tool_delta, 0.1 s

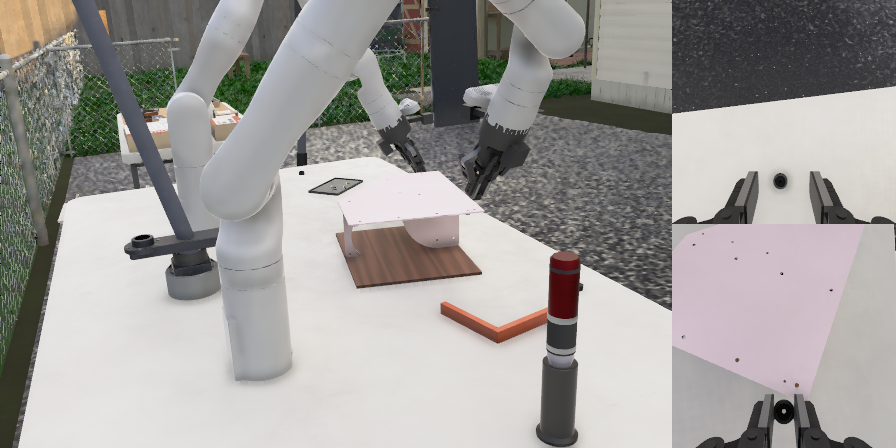R 231 325 1135, -24 87 43, 87 0 49, 16. L 180 415 1609, 48 87 7, 18 -2 -98, 40. Camera 510, -2 32 95, 100 6 0

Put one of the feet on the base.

R495501512499500501484 L492498515501502500500
